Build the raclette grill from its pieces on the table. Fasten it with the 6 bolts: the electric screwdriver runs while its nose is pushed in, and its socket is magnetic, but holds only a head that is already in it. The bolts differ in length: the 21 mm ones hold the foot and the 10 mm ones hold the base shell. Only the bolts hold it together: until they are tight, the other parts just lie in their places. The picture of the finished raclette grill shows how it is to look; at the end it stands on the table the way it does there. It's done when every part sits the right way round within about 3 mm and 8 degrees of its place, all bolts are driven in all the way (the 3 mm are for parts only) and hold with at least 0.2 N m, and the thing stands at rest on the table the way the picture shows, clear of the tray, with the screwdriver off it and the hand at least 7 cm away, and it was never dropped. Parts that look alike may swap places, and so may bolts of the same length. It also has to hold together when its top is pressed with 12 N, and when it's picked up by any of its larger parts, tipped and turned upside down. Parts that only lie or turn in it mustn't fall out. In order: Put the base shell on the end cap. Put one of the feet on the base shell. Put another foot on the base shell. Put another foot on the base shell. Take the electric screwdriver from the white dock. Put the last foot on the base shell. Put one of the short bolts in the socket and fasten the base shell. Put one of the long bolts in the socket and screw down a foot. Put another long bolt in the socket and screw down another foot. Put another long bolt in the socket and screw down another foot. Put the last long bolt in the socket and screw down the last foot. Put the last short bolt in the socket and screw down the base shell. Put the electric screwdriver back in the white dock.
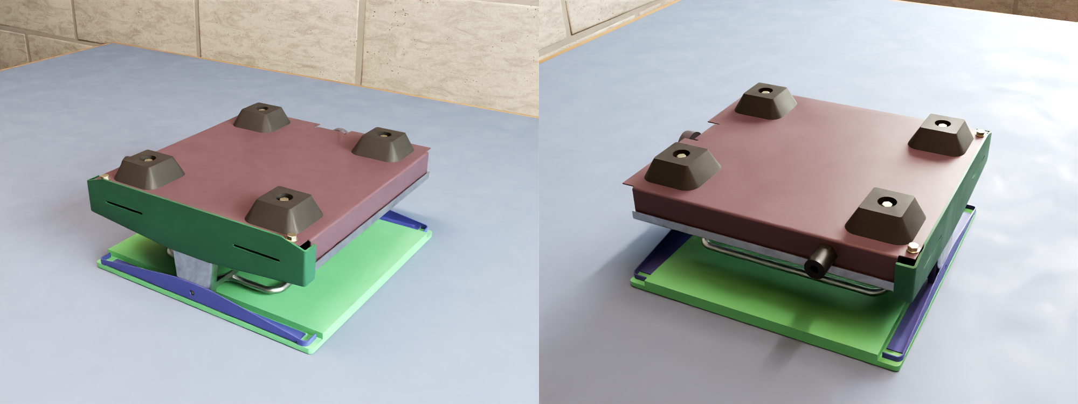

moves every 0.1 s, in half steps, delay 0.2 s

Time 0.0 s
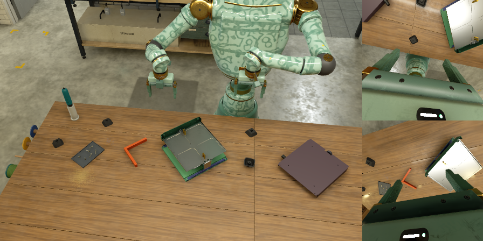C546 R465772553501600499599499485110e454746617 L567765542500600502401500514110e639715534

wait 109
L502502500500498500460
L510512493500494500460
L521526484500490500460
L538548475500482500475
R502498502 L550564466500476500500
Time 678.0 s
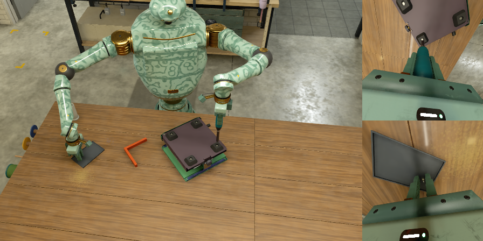C546 R357841513499600498491498400015e347747575 L531771508501600499517501598031e580725561

R488452503500500500497
R484460503
R484480503
R488502503
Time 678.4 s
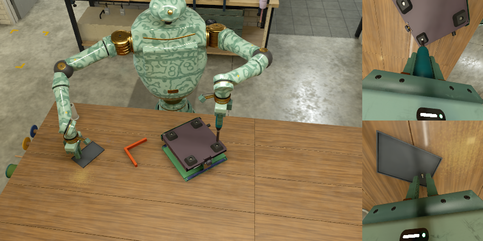C546 R356834513499600498491498400014e345745577 L531771508501600499517501598031e580725561

R496512502
R502510502
hold
hold
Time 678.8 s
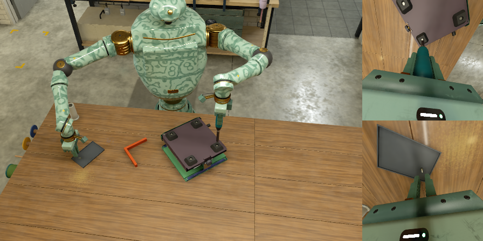C546 R354833513499600498491498400013e345744578 L531771508501600499517501598031e580725561

hold
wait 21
R500500502500500500497
R498504500500500500507
R496508500500502500500
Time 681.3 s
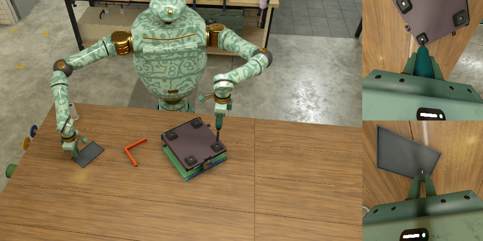C546 R354834514499600498491498400013e345744578 L531771508501600499517501598031e580725561

R496516498500504500500
R498524498500506500500
R500526500
R500524504
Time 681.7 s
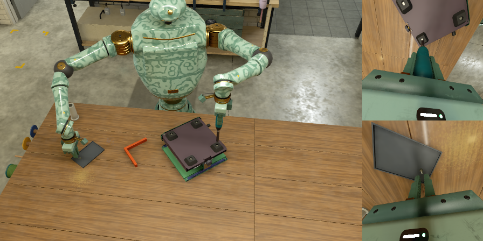C546 R353837513499600498489498401010e346745577 L531771508501600499517501598031e580725561

R500518502
R500510502
hold
R500500502
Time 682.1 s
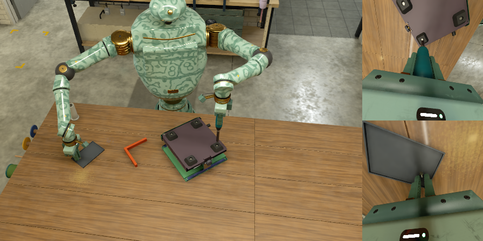C546 R353842513499600499488499401010e347748575 L531771508501600499517501598031e580725561

R500500502500500500497
hold
R500500500500500500495
hold
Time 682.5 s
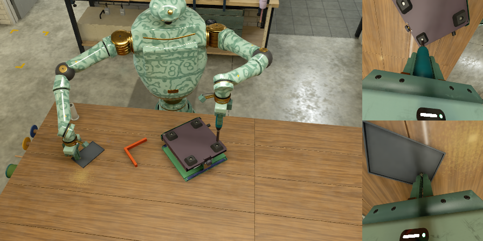C546 R353842514499600499488498401004e347748575 L531771508501600499517501598031e580725561

hold
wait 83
L498496502
R500490500 L494482502500500504500
R504478502 L488466505501500508500
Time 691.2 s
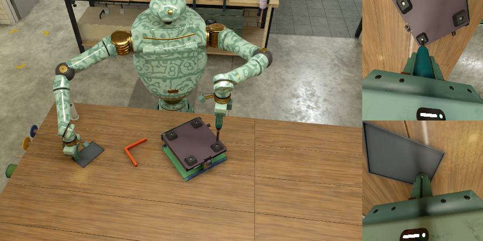C546 R353842514499600499488499401002e347748575 L531771508501600499517501598031e580725561

R522462504500498498500 L475442510499500516500
R545452507500498494500 L457426517498498524500
R577454504499496492500 L432432525496498528500
R599464505501496490500 L412458531498498528500
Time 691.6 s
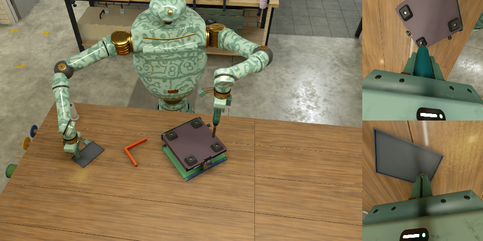C546 R356836514500600498489498401002e346746577 L527762509492600499517503598031e580722561

R613472504501494488500 L400480536498498528500
R613476504501494488500 L401496540498498528500
R613474504501494488500 L414526534498498528500
R611470504501494488500 L432554525500500526500
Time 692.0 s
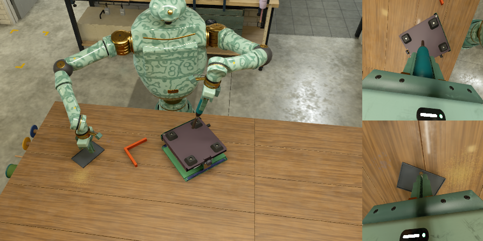C546 R377829515507600499492499400002e346744576 L508755515472596496514508599031e579720561

R611470504501496488500e520496466 L455556515500500522500
R610468502501496488500 L475542510499500516500
R611466504499494488500 L488524507
R609466506499494488500
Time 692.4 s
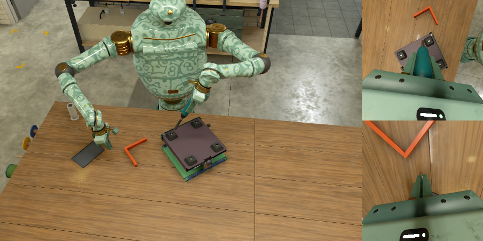C546 R401823515516599500496500400002e349744571 L495764520456590495512511599031e579731559

R611468506499494488500
R609468504499494488500
R611470506499494488500
R613470508499494488500
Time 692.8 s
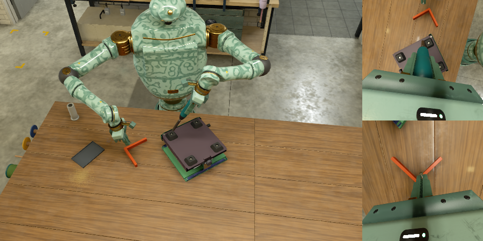C546 R425816516524597500500500400002e355744562 L494766520455589495512511599031e580734559

R609472508499496488500
R609474506499496488500 L500498502
R609476506499494488500 L500498502500500502500
R604476502499494490500
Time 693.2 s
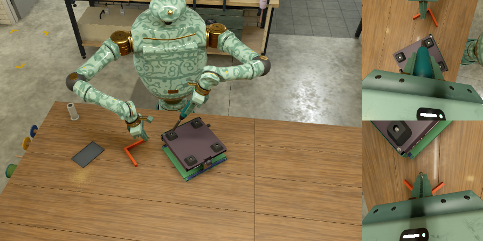C546 R448809518532595501504499400002e365746553 L494766520455589495512511599031e580734559

R590476503499496492500
R572478503498498494500
R548482504498500496500
R528486504
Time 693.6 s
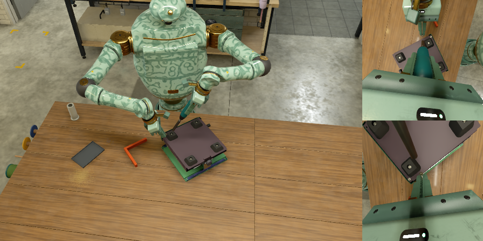C546 R469805518537593502508499400002e379747545 L494767520454589495512511599031e580735560

R512492503
R504496502
hold
hold
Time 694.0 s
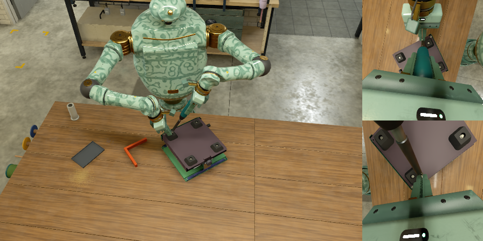C546 R475802519538592501507498400002e384747542 L494767520454589495512511599031e580735560

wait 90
R500496502
R502490504
R504488506
R504488506
R504490504
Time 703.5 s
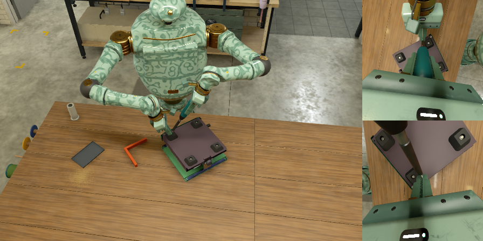C546 R475801519538592501507498400002e384747542 L494767520454589495512511599031e580735560

R502490502502500502500
R500492500
R498492500
R496492500
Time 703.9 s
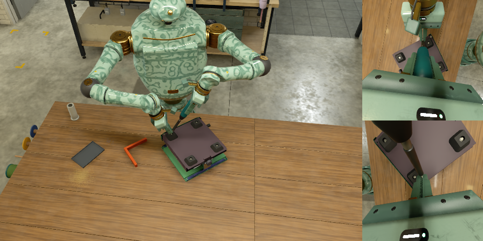C546 R476800519537593502507499400002e385745541 L494766520454589496512511599031e580735560

R494492500500500498500
R498494500499500488500
R504498502502500474500
R506502502503500464500
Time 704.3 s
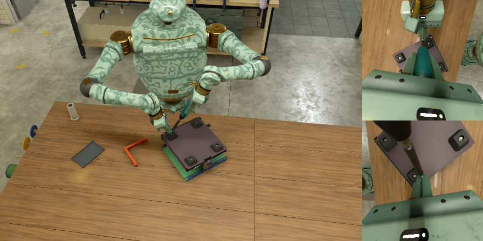C546 R475799519538592502507499400002e384745542 L494766520453588495512512599031e580735560

R506502502503500460500
R508500501501500460500
R508500503503500460500 L500500502500498498500
R504498502502500470500 L500500502512478499500
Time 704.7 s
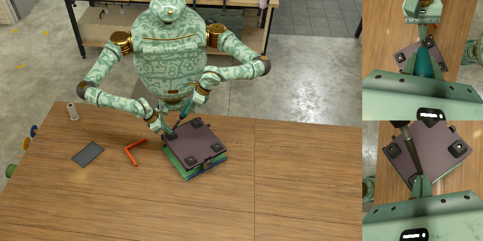C546 R476799519560580504507500400002e377753547 L494766520454588495512512599031e580735560

L498502502526448502500
R500496502 L500500504536430501500
L500500504540426501500
L498502502540426503500
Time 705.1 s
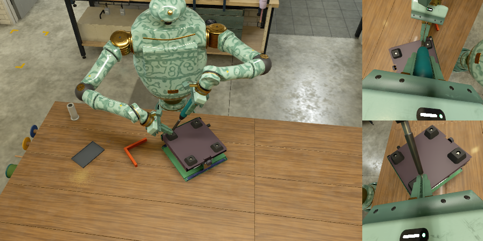C546 R477800519572569505507499400002e373760552 L494766520454589495487499599031e581733560

L498500502540426503500
R502494502 L498500502538430501500
L498498502534438501500
R500496500 L500498502524456500500
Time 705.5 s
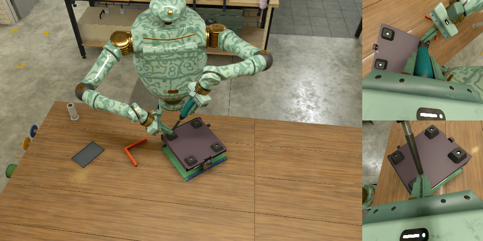C546 R477799519572569505507499400002e373760552 L494766521454588497439471574031e581728561

L500498502
hold
R500498502
hold
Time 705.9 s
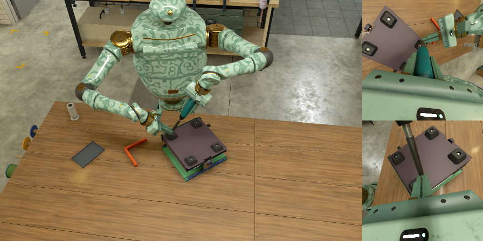C546 R477799519572569505507499400002e373760552 L494766521453588497423461551031e581725561

hold
hold
hold
hold
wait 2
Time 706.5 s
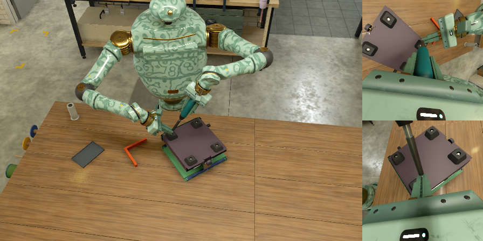C546 R477799519572569505507499400002e373760552 L494766521454589497423461552031e581725561

hold
hold
hold
hold
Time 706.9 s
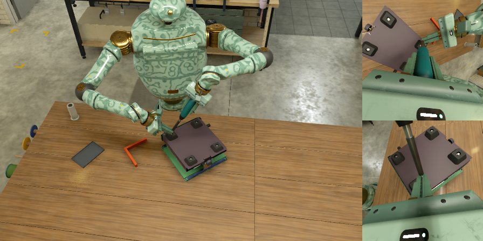C546 R477799519572569505507499400002e373760552 L494766521454589497423461552031e581725561

hold
hold
hold
hold
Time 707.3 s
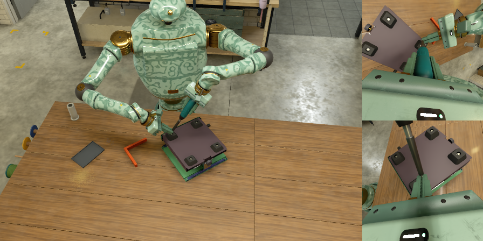C546 R477799519572569505507499400002e373760552 L494766521454588497424461552031e581725561

hold
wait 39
R500500500500500500514
R500500500500500500512
R500498502
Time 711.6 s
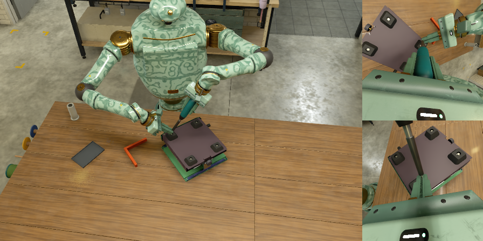C546 R477799519572569505507499400002e373760552 L494766521454588497424461552031e581725561

hold
hold
hold
R490496501 L502498502
R468490500 L508496501
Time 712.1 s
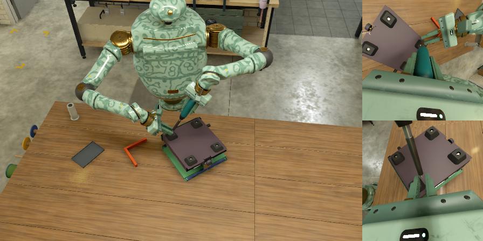C546 R477799519572569505507499400014e373760552 L494766521454589498423462552031e581724561

R448486498502504504500 L517494509498504498500
R437490495507510516500 L528494530493514488500
R442500496512516529500 L534498556488528479500
R446514498517526545500 L534502586486546467500
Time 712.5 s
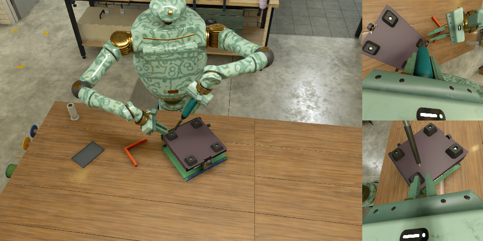C546 R469797519571571504505501400014e368758554 L497766522455589497424464554031e582724562

R450522500520536555500 L532508606485558457500
R452524498516542559500e528448468 L532510610487564455500
R452524498512544559500 L532512600493560458500
R450522496508546560500 L526520582497550466500
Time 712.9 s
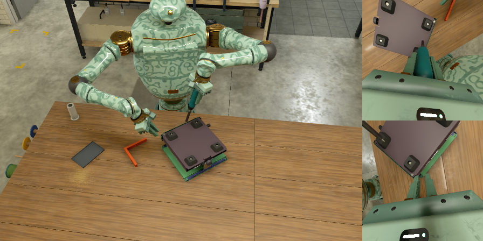C546 R458801518545589502482512402014e367750552 L504768541479598498441489580031e584718565

R454520495504542554500 L519526561500536476500
R468514496501532540500 L508524531501518488500
R482506499500520526500 L501518512
R492502501
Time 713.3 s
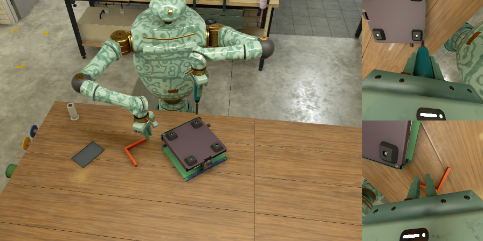C546 R448806517508600499450504414014e375742546 L509772556501600499469501595031e581713564

L500502502
hold
hold
hold
hold
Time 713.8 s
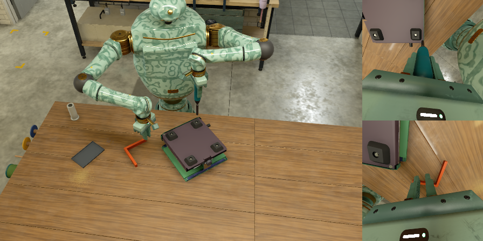C546 R446807516500600499444499417014e378740544 L509774557501600500469501595031e581714563

hold
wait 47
L500500502
L502504502
L502512502
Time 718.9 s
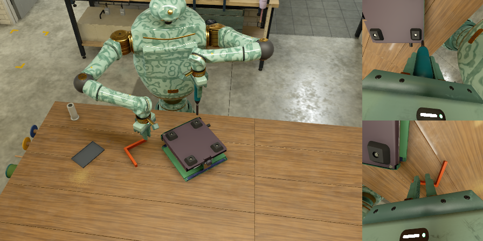C546 R446807516500600499445499417014e378740544 L509774556501600500469501595031e581714563

L502520504
L502520504
L502516502
L500510502
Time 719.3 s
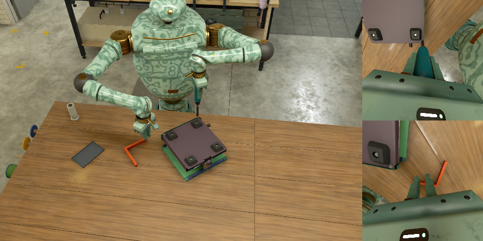C546 R446807516500600499445499417014e378740544 L509777557501600500469501595031e581716563

hold
L498502504
hold
L500502502
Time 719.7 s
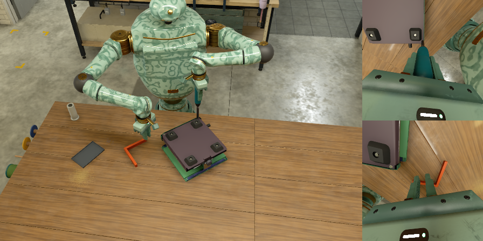C546 R446807516500600499445499417014e378740544 L509780557501600499469501595031e581718562

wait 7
L500498502
L500494502
L500494500
L502494500
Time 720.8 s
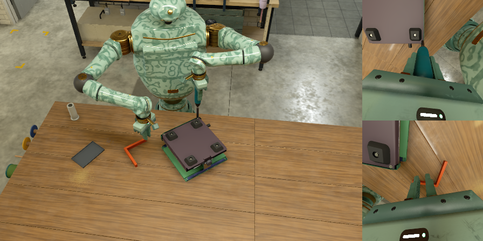C546 R446807516500600499445499417014e378740544 L509780557501600499469501595031e581718562

L502498500
hold
L500500500
L500502500
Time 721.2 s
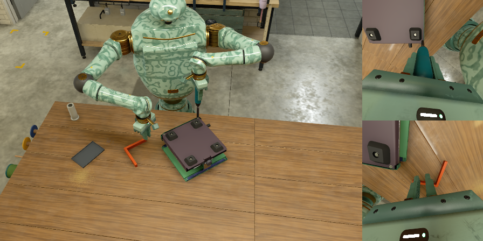C546 R446807516500600499445499417014e378740544 L510780557501600500469501595031e581718563

hold
hold
hold
hold
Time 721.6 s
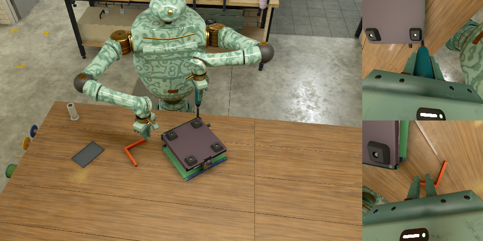C546 R446807516500600499445499417014e378740544 L510780557501600499469501595031e581718563

hold
L500500502
L500504502
L500506500
L500506500
L500504500
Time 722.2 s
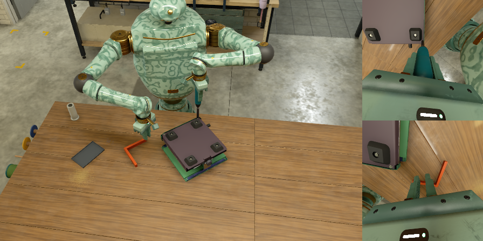C546 R446807516500600499445499417014e378740544 L510781557501600499469501595031e581719563

hold
hold
hold
L500502502
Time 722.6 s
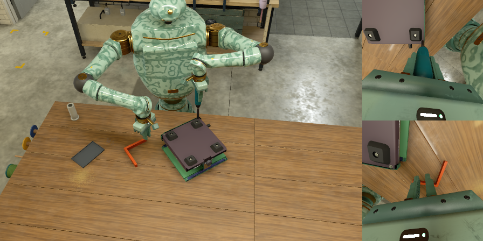C546 R446807516500600499445499417014e378740544 L510782557501600499469501595031e581719562

hold
L500504502
hold
L500506502
hold
L500504502502500500500
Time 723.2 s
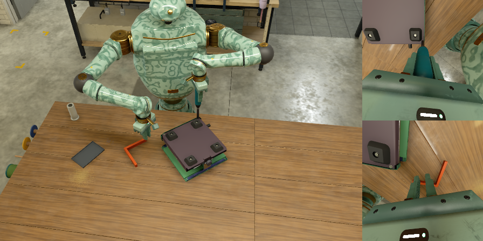C546 R446807516500600499445499417014e378740544 L510782557501600499469501595031e581719562

L500504502
L500506502
hold
L502506502
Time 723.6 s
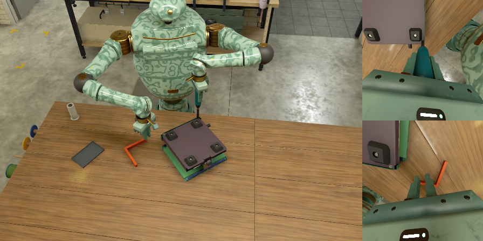C546 R446807516500600499445499417014e378740544 L510782557501600499469501595031e581720562

hold
hold
L500506502
hold
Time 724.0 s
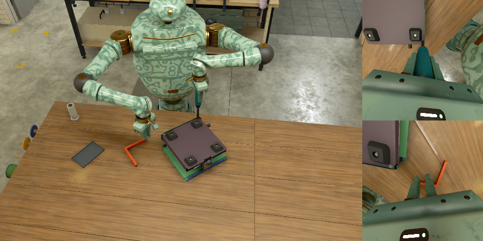C546 R446807516500600499445499417014e378740544 L510782556501600500469501595031e582720562

L500506502
hold
L500506502
hold
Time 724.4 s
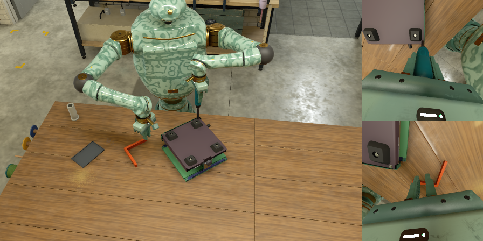C546 R446807516500600499445499417014e378740544 L510783556501600500469501595031e581720562

hold
hold
hold
hold
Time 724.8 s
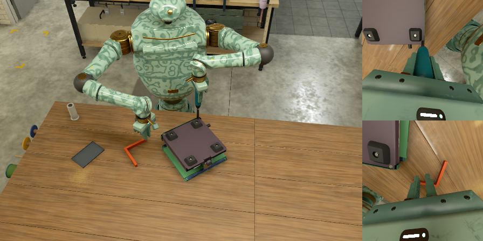C546 R446807516500600499445499417014e378740544 L510783556501600500469501595031e581720562

hold
L502506502
hold
L500506502
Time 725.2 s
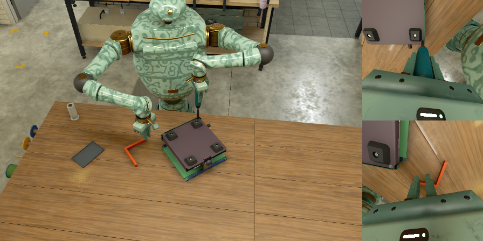C546 R446807516500600499445499417014e378740544 L510783556501600500469501595031e581720562

L500506502
L500506502
hold
L500508502
